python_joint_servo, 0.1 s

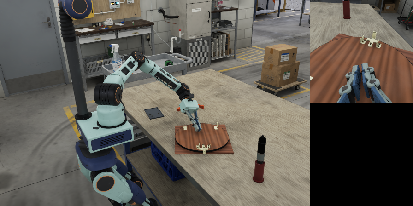R joints -49 77 -46 85 -6 64 105, 498 -59 811, -17 -86 -48, -96 3 29, 6. Torso joints 331. Base. Camera -314 -1274 1635, 38 83 -41, 90 -44 -6
arm.servo_j([-0.858, 1.337, -0.798, 1.484, -0.101, 1.120, 1.831])
arm.gripper.move(0.006)
torso.move(0.331)
base.move(0.000, 0.000, 0.000)

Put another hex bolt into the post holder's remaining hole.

arm.servo_j([-0.802, 1.192, -0.731, 1.619, -0.178, 0.979, 1.550])
arm.gripper.move(0.000)
